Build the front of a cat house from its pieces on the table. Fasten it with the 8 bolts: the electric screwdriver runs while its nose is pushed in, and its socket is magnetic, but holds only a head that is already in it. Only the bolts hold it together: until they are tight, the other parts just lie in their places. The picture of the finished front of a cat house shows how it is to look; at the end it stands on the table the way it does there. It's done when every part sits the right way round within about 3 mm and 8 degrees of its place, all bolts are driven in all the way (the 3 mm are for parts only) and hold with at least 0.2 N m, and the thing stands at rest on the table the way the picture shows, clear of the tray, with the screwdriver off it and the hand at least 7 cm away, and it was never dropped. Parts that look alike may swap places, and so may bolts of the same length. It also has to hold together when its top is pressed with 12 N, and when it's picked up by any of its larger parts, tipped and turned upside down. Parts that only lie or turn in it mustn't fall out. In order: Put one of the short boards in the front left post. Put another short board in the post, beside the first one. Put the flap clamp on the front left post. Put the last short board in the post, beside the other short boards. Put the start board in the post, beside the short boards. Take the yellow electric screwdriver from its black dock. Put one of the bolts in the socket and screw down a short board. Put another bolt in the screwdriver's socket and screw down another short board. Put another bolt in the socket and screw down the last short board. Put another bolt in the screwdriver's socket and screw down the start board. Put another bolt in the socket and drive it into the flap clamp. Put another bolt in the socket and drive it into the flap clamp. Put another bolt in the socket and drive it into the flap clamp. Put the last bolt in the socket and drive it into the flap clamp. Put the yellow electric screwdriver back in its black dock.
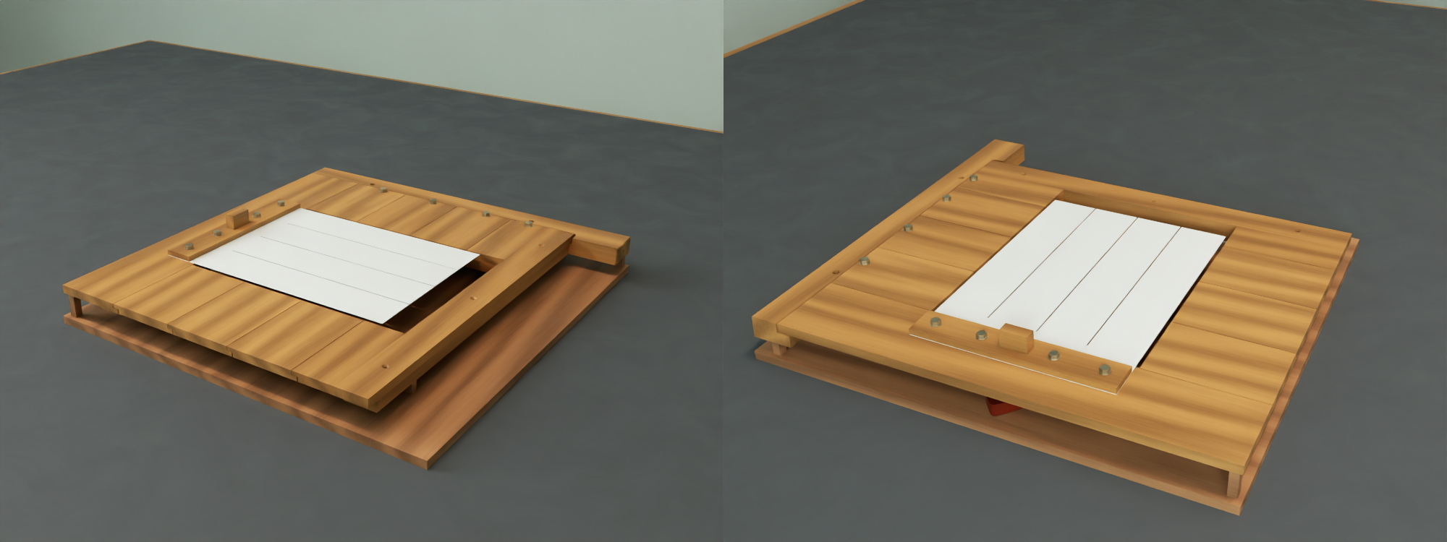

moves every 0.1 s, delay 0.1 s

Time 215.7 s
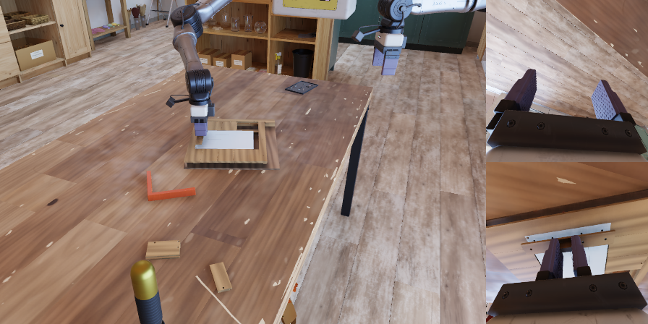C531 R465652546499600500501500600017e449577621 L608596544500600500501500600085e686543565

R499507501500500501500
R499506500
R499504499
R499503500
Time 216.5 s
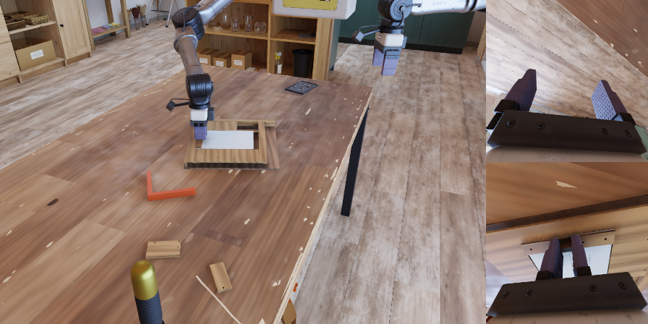C531 R465655547498600500501500600017e450578621 L608596544500600500501500600085e686543565

R500501500500500500515
R500501500500500500509
hold
hold
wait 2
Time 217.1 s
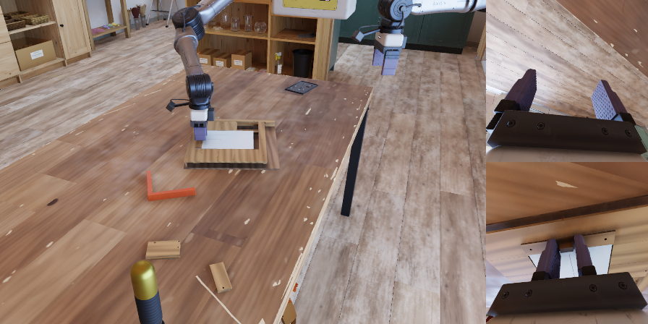C531 R465655547498600500501500600026e450578621 L608596544500600500501500600085e686543565

hold
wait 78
R500498500
R500495500
R501489500
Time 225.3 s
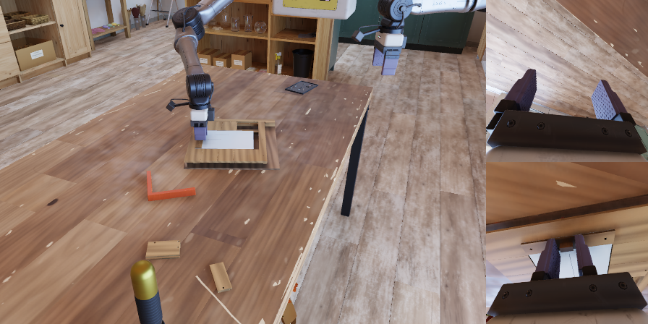C531 R465654547498600500501500600026e450578621 L608596544500600500501500600085e686543565

R502481500
R507479497500503500540
R517485494500508499540
R523491492500510499540
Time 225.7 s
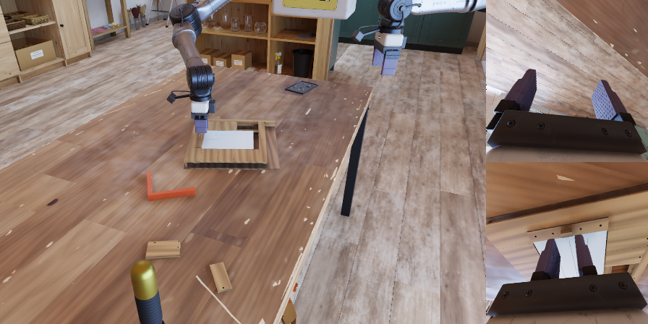C531 R468647546498600500507500600026e448575620 L608596544500600500501500600085e686543565

R521495492500509499540
R514497494500506499540
R505499498500503499540
R501500500500501500540
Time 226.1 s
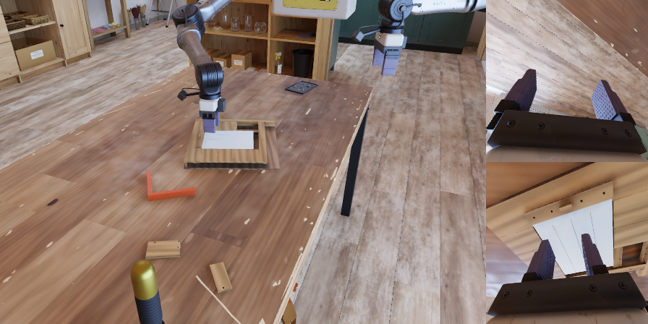C531 R475645543500600500516500599052e451575618 L608596544500600500501500600085e686543565

R500500501500500500540
R500500500500500500533
hold
hold
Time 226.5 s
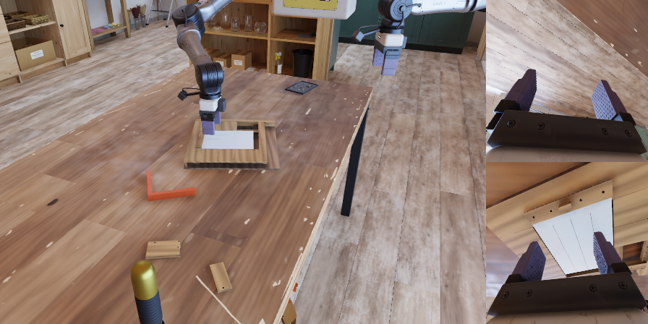C531 R474645543500600500517500599083e451575618 L608596544500600500501500600085e686543565

hold
hold
hold
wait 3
B504500501
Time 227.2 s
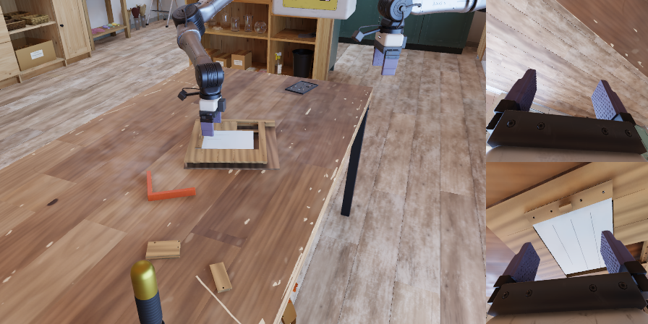C531 R475645543500600500517500599094e451575618 L608596544500600500501500600085e686543565

B511499504
B520499507
B529500510
B537499512
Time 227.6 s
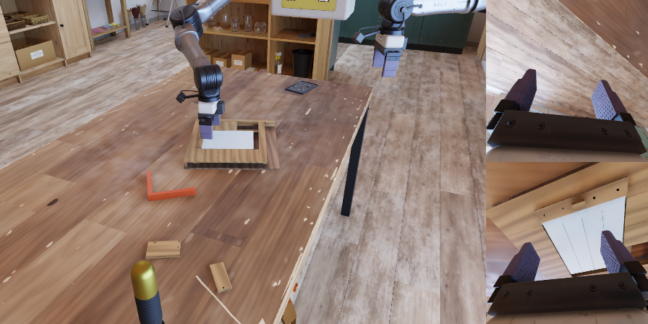C531 R474645535500600500515500599094e449575608 L607596538500600500499500600085e685543560

B545498515
B551498518
B557497520
B561496521
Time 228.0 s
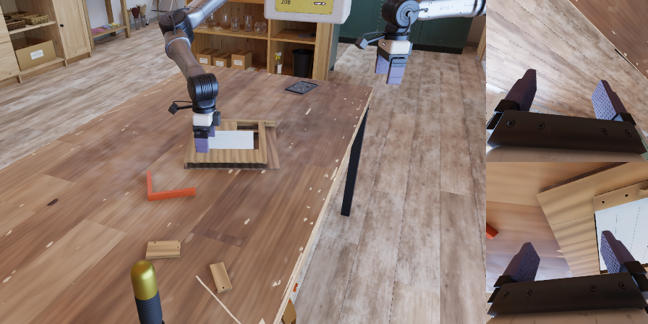C531 R472645509500600500509500600094e443575582 L605596519500600500494500600085e681543546

B565494522
B567493523
B568492523
B567491523
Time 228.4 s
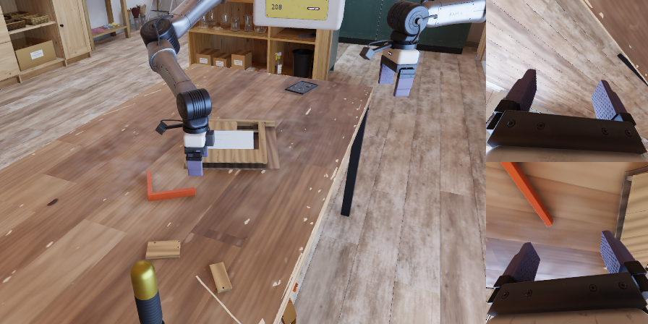C531 R469645476500600500502500600094e435575546 L601596495500600499487501599085e676543527

B565490523
B562489522
B558489520
B554488518
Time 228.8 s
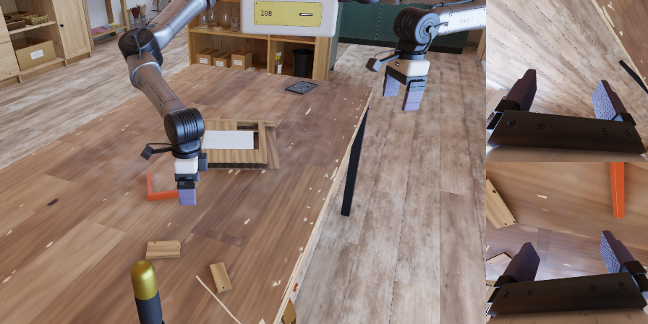C531 R467645445500600500496500600094e429575513 L598596473500600500480500598085e670543510

B548489517
B541491515
R502501502 B533491512
B524493509
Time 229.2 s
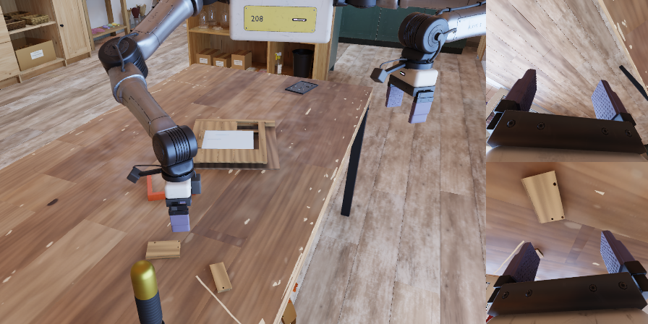C531 R466645424500600500491500600094e424575491 L595595458500600499476501597085e665543499

B516496506
B508498502
hold
hold
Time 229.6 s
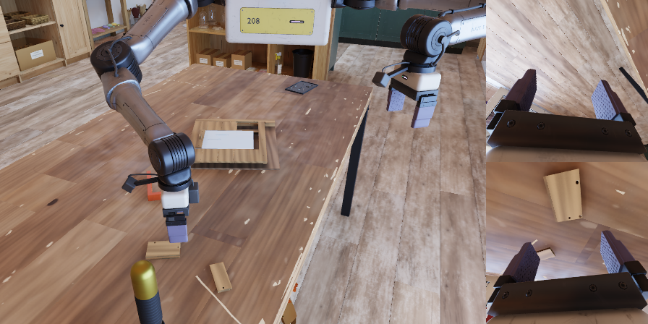C531 R466645419500600500490500600094e423575485 L594596455500600500475500597085e664543496

hold
hold
hold
hold
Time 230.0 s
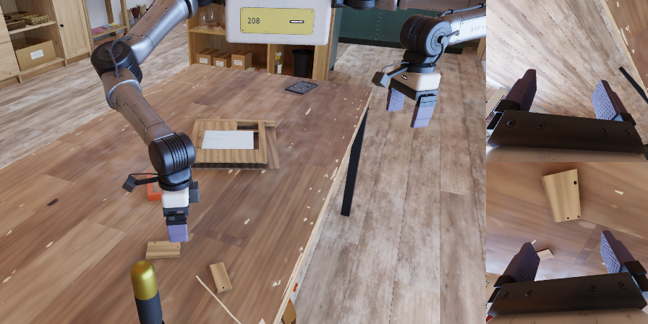C531 R466645420500600500490500600094e423575485 L594596455500600500475500597085e665543496

hold
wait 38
R498502500500500500495
R495508500
R490515500
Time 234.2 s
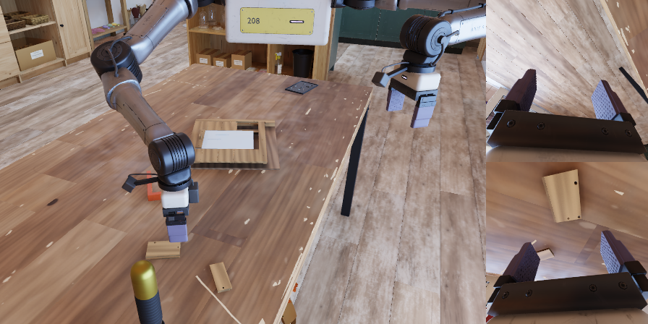C531 R465646419500600500490500600094e423576486 L594596455500600500475500597085e664543496

R484523500
R480527500500501500495
R480528500
R485524500499500500495
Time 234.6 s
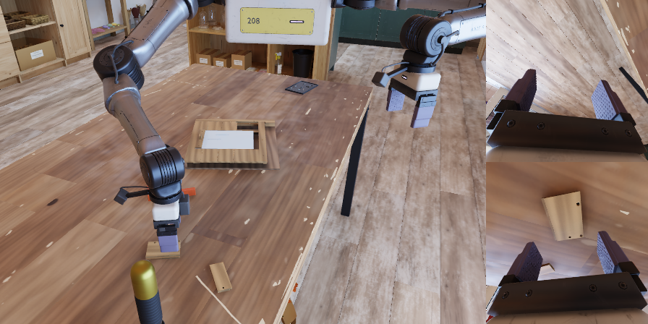C531 R458656419500600500491500600084e424580487 L594596455500600500475500597085e664543496

R492519500
R497512500500500500495
R500507499
R500504499
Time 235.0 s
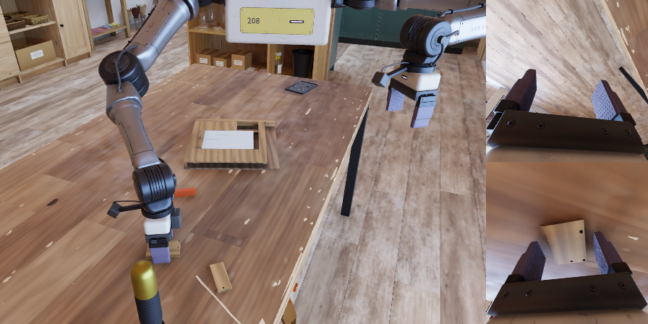C531 R454664419500600500491500600074e427583488 L594596455500600500475500597085e664543496

hold
hold
R500500500500500500495
hold
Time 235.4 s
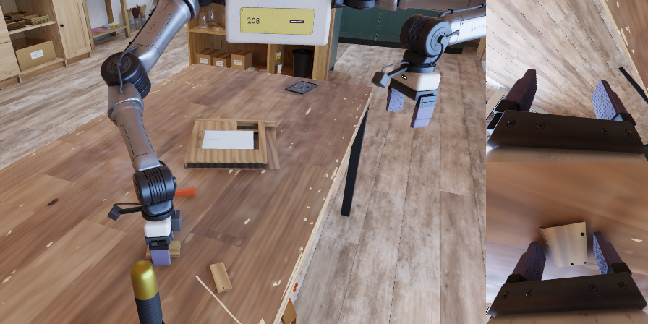C531 R455664419500600500491500600070e427583488 L594596455500600500475500597085e664543496

R500500500500500500495
hold
R500500500500500500495
hold
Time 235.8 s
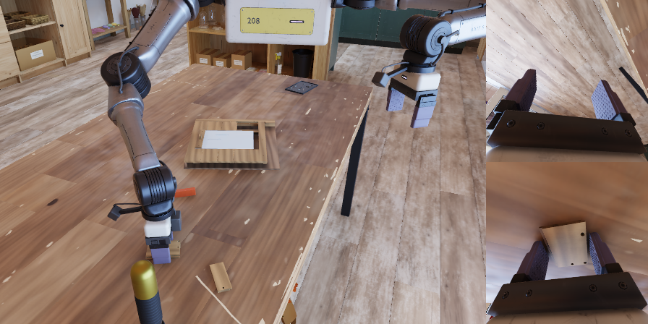C531 R455664419500600500491500600060e427583488 L594596455500600500475500597085e664543496

R500500500500500500495
hold
R500500500500500500495
hold
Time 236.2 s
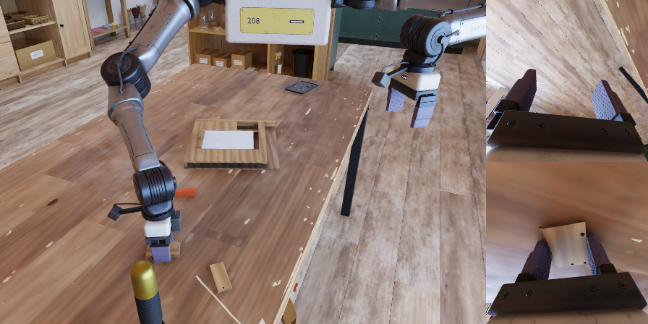C531 R455664419500600500491500600055e427583488 L594596455500600500475500597085e664543496

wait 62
R500499500 L499500500500500500509
R500497500 L494499499503497501500
R500493500 L486498498508494503500
R502484500500501498500 L473496496514489505500
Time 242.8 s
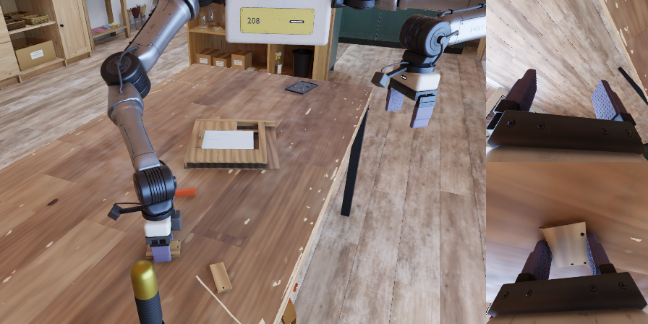C531 R455664419500600500491500600054e426582488 L592595455499600503472497596086e663543493

R505474501500501494500 L462495494519485507500
R511465505500502487500 L453494493522482510500
R516459510501503481500 L449492493523481513500
R521457513502503476500 L449492494522481514500e475511477
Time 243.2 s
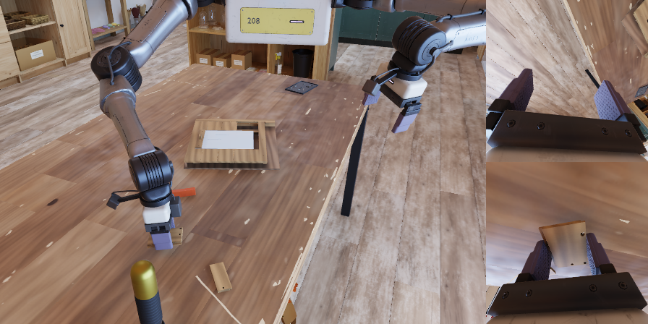C531 R458651421514599500494501600054e417578492 L575593452482594530453465581094e651547479

R524455511502503472500 L449493493521480516500
R525452509501504471500 L449492491520480518500
R525451508500504471500 L450491489518480519500
R526451509500504471500 L451491487516480521500e485520493
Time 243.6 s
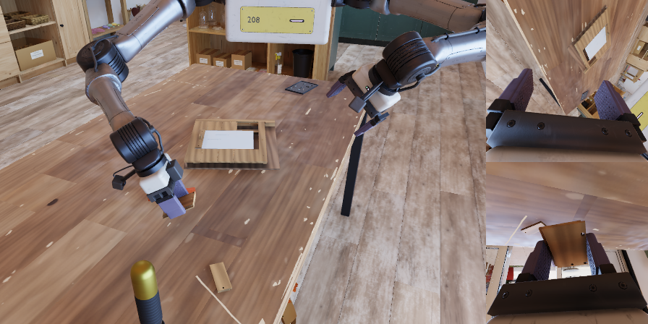C531 R468630426551586500499500600054e408577499 L552589448449572546447431549094e642555472

R526453510500503470500 L452492486515480522500
R525453511499503470500 L453491487513480523500
R523453512498504471500 L453489488512480524500
R522453512498504471500 L453490487510480525500
